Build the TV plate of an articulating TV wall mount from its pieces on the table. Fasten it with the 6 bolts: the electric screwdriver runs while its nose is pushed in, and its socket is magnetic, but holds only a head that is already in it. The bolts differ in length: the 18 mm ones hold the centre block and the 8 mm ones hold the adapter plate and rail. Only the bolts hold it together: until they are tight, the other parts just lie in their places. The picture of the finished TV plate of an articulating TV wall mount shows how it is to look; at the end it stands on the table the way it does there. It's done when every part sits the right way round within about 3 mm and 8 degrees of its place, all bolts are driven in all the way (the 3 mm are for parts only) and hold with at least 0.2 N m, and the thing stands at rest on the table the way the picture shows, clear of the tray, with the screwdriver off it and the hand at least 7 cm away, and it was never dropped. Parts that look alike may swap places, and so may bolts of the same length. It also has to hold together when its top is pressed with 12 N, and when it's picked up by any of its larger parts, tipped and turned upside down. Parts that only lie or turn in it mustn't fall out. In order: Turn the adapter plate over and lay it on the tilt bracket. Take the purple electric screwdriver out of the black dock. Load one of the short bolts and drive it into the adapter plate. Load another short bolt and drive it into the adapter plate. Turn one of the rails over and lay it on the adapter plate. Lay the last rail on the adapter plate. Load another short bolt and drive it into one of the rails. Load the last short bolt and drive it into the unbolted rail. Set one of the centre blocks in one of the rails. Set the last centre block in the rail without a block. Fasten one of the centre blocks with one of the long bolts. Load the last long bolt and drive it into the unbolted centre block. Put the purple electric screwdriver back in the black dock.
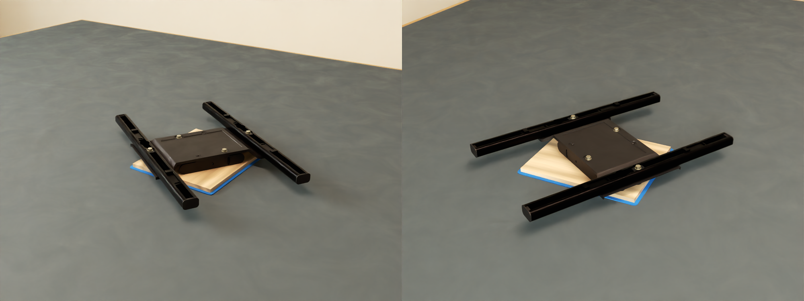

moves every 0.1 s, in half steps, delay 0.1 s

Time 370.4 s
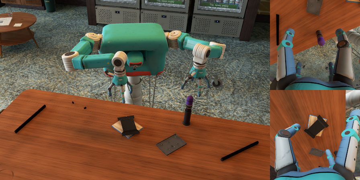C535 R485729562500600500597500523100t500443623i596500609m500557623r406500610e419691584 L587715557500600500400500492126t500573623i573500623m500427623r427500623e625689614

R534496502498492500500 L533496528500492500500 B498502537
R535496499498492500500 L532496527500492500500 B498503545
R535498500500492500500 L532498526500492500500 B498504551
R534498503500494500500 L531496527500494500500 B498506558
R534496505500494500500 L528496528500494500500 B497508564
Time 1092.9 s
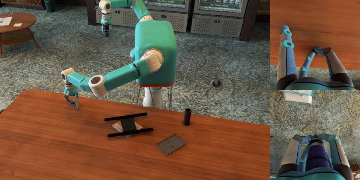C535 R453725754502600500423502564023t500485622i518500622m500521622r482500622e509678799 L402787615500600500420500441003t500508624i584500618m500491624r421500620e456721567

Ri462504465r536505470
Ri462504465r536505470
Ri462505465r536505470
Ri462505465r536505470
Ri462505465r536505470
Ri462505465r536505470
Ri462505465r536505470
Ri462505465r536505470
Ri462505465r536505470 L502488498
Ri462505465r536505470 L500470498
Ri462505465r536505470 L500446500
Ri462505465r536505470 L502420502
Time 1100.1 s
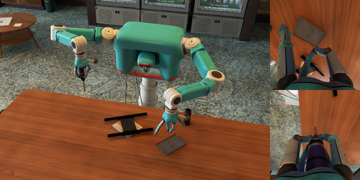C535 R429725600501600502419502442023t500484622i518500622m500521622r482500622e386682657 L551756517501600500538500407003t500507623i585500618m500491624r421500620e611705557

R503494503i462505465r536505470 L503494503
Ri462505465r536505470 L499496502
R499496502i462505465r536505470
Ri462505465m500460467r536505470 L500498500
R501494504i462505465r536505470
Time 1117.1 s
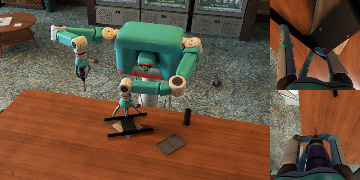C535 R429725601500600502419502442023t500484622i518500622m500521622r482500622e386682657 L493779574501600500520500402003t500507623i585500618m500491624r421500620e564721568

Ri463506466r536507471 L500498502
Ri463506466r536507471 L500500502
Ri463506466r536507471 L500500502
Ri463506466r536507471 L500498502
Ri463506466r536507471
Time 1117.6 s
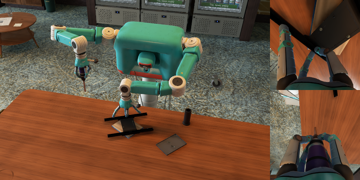C535 R429725601500600502419502442023t500484622i518500622m500521622r482500622e386682657 L493780574501600500520500402003t500507623i585500618m500491624r421500620e564721568

Ri463506466r536507471
Ri463506466r536507471
Ri463506466r536507471
Ri463506466r536507471
Ri463506466r536507471
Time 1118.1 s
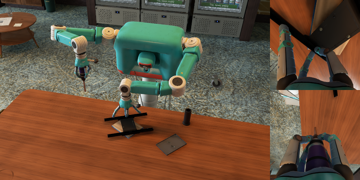C535 R429725601500600502419502442023t500484622i518500622m500521622r482500622e386682657 L493780574501600500520500402003t500507623i585500618m500491624r421500620e564721568

Ri463506466r536507471
Ri463506466r536507471
Ri463506466r536507471
Ri463506466r536507471 L502496500
Ri463506466r536507471
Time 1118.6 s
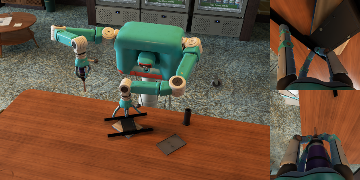C535 R429725601500600502419502442023t500484622i518500622m500521622r482500622e386682657 L493780574501600500520500402003t500507623i585500618m500491624r421500620e564721568

Ri463506466r536507471 L500498502
Ri463506466r536507471
Ri463506466r536507471 L499498504
Ri463506466r536507471
Ri463506466r536507471
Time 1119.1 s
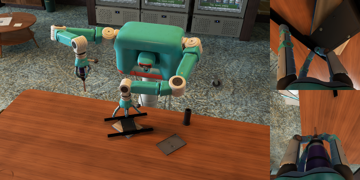C535 R429725601500600502419502442023t500484622i518500622m500521622r482500622e386682657 L493780574501600500520500402003t500507623i585500618m500491624r421500620e564721568

Ri463506466r536507471 L501496504
Ri463506466r536507471
Ri463506466r536507471 L500498502
Ri463506466r536507471
Ri463506466r536507471 L499498504
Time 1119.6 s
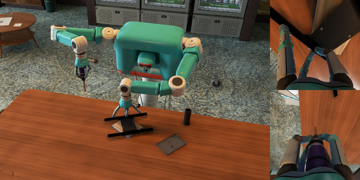C535 R429725601500600502419502442023t500484622i518500622m500521622r482500622e386682657 L493780575501600500520500402003t500507623i585500618m500491624r421500620e564721568

Ri463506466r536507471
Ri463506466r536507471
Ri463506466r536507471 Lm500510495
Ri463506466r536507471
Ri463506466r536507471
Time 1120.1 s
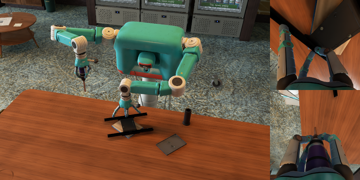C535 R429725601500600502419502442023t500484622i518500622m500521622r482500622e386682657 L493780575501600500520500402003t500508624i585500618m500492623r421500620e564721568

Ri463506466r536507471 Le501488496
Ri463506466r536507471
Ri463506466r536507471
Ri463506466r536507471
Ri463506466r536507471 L500498502
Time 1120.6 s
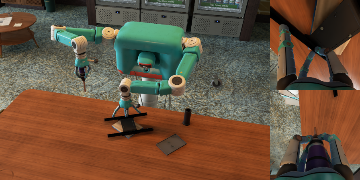C535 R429725601500600502419502442023t500484622i518500622m500521622r482500622e386682657 L493780575501600500520500402003t500508624i585500618m500492624r421500620e564720567

Ri463506466r536507471 L502498500
Ri463506466r536507471 Lt500496498i501500499m500505497
Ri463506466r536507471 Lt500501500i501500500m500501500
Ri463506466r536507471 Lt500502500m500499500
Ri463506466r536507471 Lt500503500i501500499m500498500
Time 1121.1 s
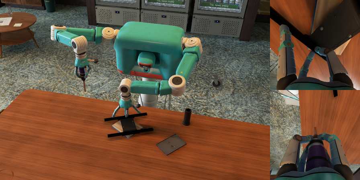C535 R429725601500600502419502442023t500484622i518500622m500521622r482500622e386682657 L493780575501600500520500402004t500508624i584500618m500491624r421500620e564720567

Ri463506466r536507471 Lt500503500m500496500
Ri463506466r536507471 Lt500505499i503500498m500494499r495500497
Ri463506466r536507471 Li507500495r491500495
Ri463506466r536507471 Li509500493m500497500r490500494
Ri463506466r536507471 Li508500494m500499500r491500494
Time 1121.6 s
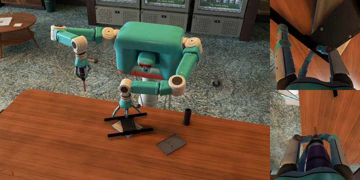C535 R429725601500600502419502442023t500484622i518500622m500521622r482500622e386682657 L493780574501600500520500402015t500514623i587500616m500486623r417500618e564720567

Ri463506466r536507471 Lr492500494
Ri463506466r536507471 Li503500497r494500495
Ri463506466r536507471 Lr495500496
Ri463506466r536507471
Ri463506466r536507471 Li501500499
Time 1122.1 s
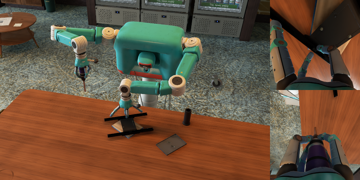C535 R429725601500600502419502442023t500484622i518500622m500521622r482500622e386682657 L493780574501600500520500402017t500515623i595500610m500485623r406500610e564720567

Ri463506466r536507471
Ri463506466r536507471
Ri463506466r536507471
Ri463506466r536507471
Ri463506466r536507471
Ri463506466r536507471 L500490502t500501500m500498500
Ri463506466r536507471 L500474502
Ri463506466r536507471 L500464502t500502500m500497500
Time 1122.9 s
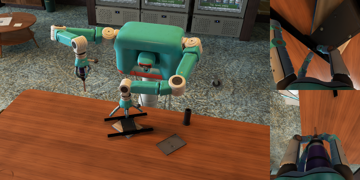C535 R429725601500600502419502442023t500484622i518500622m500521622r482500622e386682657 L493780575501600500520500402017t500515623i596500609m500485623r404500608e564720567

Ri463506466r536507471 L500462502
Ri463506466r536507471 L500470502
Ri463506466r536507471 L500482502
Ri463506466r536507471
Ri463506466r536507471
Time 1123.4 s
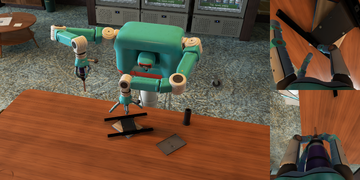C535 R429725601500600502419502442023t500484622i518500622m500521622r482500622e386682657 L493773575501600500520500402022t500517623i596500609m500482623r404500608e564716566

Ri463506466r536507471
Ri463506466r536507471
Ri463506466r536507471
Ri463506466r536507471
Ri463506466r536507471
Ri463506466r536507471
Ri463506466r536507471
Ri463506466r536507471
Ri463506466r536507471
Ri463506466r536507471
Ri463506466r536507471
Ri463506466r536507471
Ri463506466r536507471
Ri463506466r536507471
Ri463506466r536507471
Ri463506466r536507471
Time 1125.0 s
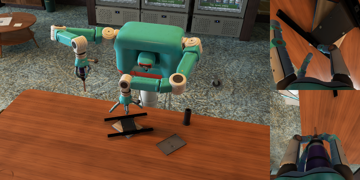C535 R429725601500600502419502442023t500484622i518500622m500521622r482500622e386682657 L493773575501600500520500402022t500517623i596500609m500482623r404500608e564716566

Ri463506466r536507471
Ri463506466r536507471
Ri463506466r536507471
Ri463506466r536507471
Ri463506466r536507471
Ri463506466r536507471
Ri463506466r536507471
Ri463506466r536507471
Ri463506466r536507471
Ri463506466r536507471
Ri463506466r536507471
Ri463506466r536507471
Ri463506466r536507471
Ri463506466r536507471
Ri463506466r536507471
Ri463506466r536507471
Ri463506466r536507471
Ri463506466r536507471
Ri463506466r536507471
Ri463506466r536507471
Ri463507466r536507471
Ri463507467r536507472
Ri463507467r536507472
Ri463507466r536507471
Ri463507466r536507471
Ri463507467r536507472
Ri463507467r536507472
Ri463507467r536507472
Ri463507466r536507471
Ri463507466r536507471
Ri463507467r536507472
Ri463507467r536507472
Ri463507467r536507472
Ri463507467r536507472
Ri463507467r536507472
Ri463507467r536507472
Ri463507467r536507472
Ri463507467r536507472
Ri463507467r536507472
Ri463507467r536507472
Ri463507467r536507472
Ri463507467r536507472
Ri463507467r536507472
Ri463507467r536507472
Ri463507467r536507472
Ri463507467r536507472
Ri463507467r536507472
Ri463507467r536507472
Ri463507467r536507472
Ri463507467r536507472
Ri463507467r536507472
Ri463507467r536507472
Ri463507467r536507472
Ri463507467r536507472 Lt500501501m500499501
Ri463507467r536507472 Lt500511504m500489504
Ri463507467r536507472 Lt500529505m500471505
Ri463507467r536507472 Lt500542502m500455501
Ri463507467r536507472 Lt500540497m500456496
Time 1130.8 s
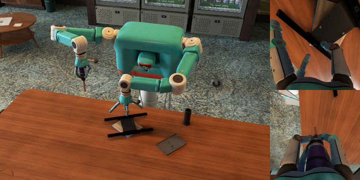C535 R429725601500600502419502442023t500484622i518500622m500521622r482500622e386682657 L493773575501600500520500402058t500536628i596500609m500465628r404500608e564716566

Ri463507467r536507472 Lt500529495
Ri463507467r536507472
Ri463507467r536507472 Lm500494498
Ri463507467r536507472
Ri463507467r536508472
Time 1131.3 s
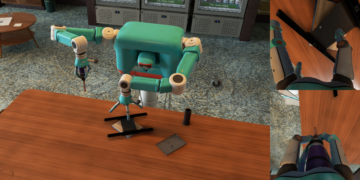C535 R429725601500600502419502442023t500484622i518500622m500521622r482500622e386682657 L493773575501600500520500402126t500573624i596500609m500428623r404500608e564716566

Ri463507467r536508472
Ri463507467r536508472
Ri463507467r536508472
Ri463507467r536508472
Ri463507467r536508472
Ri463507467r536508472
Ri463507467r536508472
Ri463507467r536508472
Ri463507467r536508472 L502496500500502500500t500499500m500501500
Ri463507467r536508472 L507494496500512500500t500494502i499500501m500509503r501500501
Ri463507467r536508472 L514494490500524500500t500486504i497500503m500521505r504500503
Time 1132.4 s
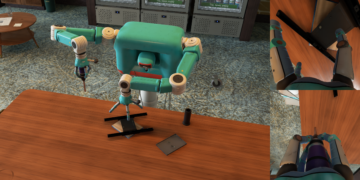C535 R429725601500600502419502442023t500484622i518500622m500521622r482500622e386682657 L493773574501600500519500402126t500572623i596500609m500428623r404500608e564716566

Ri463507467r536508472 L519494487500532500500t500474504i495500504m500538504r505500504
Ri463507467r536508472 L523494484500534500500t500472502i495500504m500541500r505500504
Ri463507467r536508472 L523494484500536500500t500472498i495500504m500542492r505500504
Ri463507467r536508472 L523496484500538500500t500482495i495500504m500526491r505500504
Ri463507467r536508472 L523496484500536500500t500519496i506500495m500469497r494500496
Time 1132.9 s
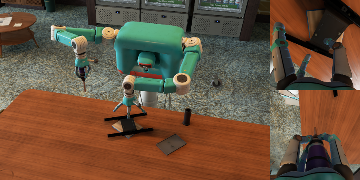C535 R429725601500600502419502442023t500484622i518500622m500521622r482500622e386682657 L498772570501600500488500401044t500536627i590500614m500479624r410500614e569714563

Ri463507467r536508472 L521494486500536500500t500515496m500471498
Ri463507467r536508472 L521494484500536500500t500506498m500478501
Ri463507467r536508472 L523494484500536500500t500503499m500488499
Ri463507467r536508472 L523494484500536500500t500512500i501500499m500484500
Rt500521487i463507467r536508472 L523494484500536500500t500503500m500496500
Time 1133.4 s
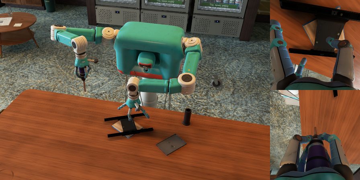C535 R429725601500600502419502442023t500484622i518500622m500521622r482500622e386682657 L504772565500600500454500411082t500548623i596500609m500452623r404500609e575712561

Ri463507467r536508472 L521494484502536500500t500506500m500493500
Ri463507467r536508472 L523494484502536500500t500501500m500499500
Ri463507467r536508472 L523494486500536500500m500498500
Ri463507467r536508472 L523494486500536500500t500498500m500502500
Ri463507467r536508472 L521494484500536500500
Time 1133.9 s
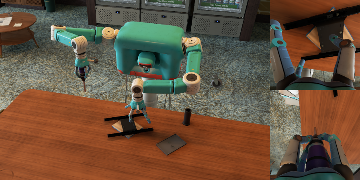C535 R429725601500600502419502442023t500484622i518500622m500521622r482500622e386682657 L510771561501600500427501432097t500555623i596500608m500445623r404500609e581710559

Ri463507467r536508472 L521494484500536500500t500496500m500503500
Ri463507467r536508472 L521494484500536500500t500495500i499500501m500506500
Ri463507467r536508472 L523494484500536500500t500485500i496500503m500520499r504500503
Ri463507467r536508472 L523494484500536500500t500475496i495500504m500536493r505500504
Ri463507467r536508472 L523494484500536500500t500472493i495500504m500539488r505500504
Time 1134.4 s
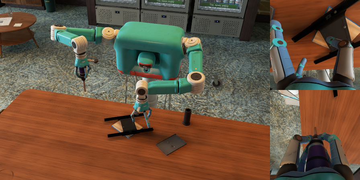C535 R429725601500600502419502442023t500484622i518500622m500521622r482500622e386682657 L515771556501600501409501458081t500548623i595500609m500453623r405500609e587708558

Ri463507467r536508472 L521494484500536500500t500508501i503500498m500489501r497500497
Ri463507467r536508472 L523494484500536500500t500515503m500478505
Ri463507467r536508472 L523494484500536500500
Ri463507467r536508472 L523494484500536500500t500503500m500492500
Ri463507467r536508472 L521494486500538500500t500499499r499500500
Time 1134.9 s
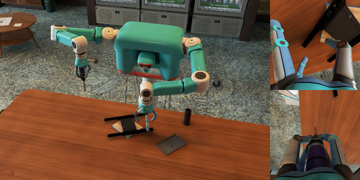C535 R429725601500600502419502442023t500484622i518500622m500521622r482500622e386682657 L522770551501600500400501494071t500543623i596500609m500458623r405500609e592706557

Ri463507467r536508472 L521494484500536500500t500497497m500502497
Ri463507467r536508472 L523494484500536500500t500492499i499500501m500512497r501500501
Ri463507467r536508472 L523496484500536500500t500483496i497500503m500525492r505500504
Ri463507467r536508472 L523496486500536500500t500475491i494500505m500534484r505500504
Ri463507467r536508472 L523494484500536500500t500477489i493500505m500530483r505500504
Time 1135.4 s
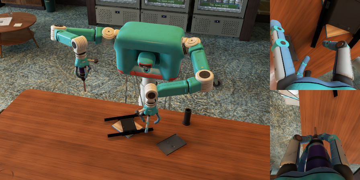C535 R429725601500600502419502442023t500484622i518500622m500521622r482500622e386682657 L527770546501600500404501529042t500530620i595500610m500475618r406500611e597704557

Ri463507467r536508472 L523494484500536500500t500511501i503500497m500489496r497500497
Ri463507467r536508472 L523494484500536500500t500514500m500480502
Ri463507467r536508472 L523494484500536500500t500516500i506500495m500476506
Ri463507467r536508472 L521494484500536500500t500503495m500489501
Ri463507467r536508472 L521496484500536500500r499500500
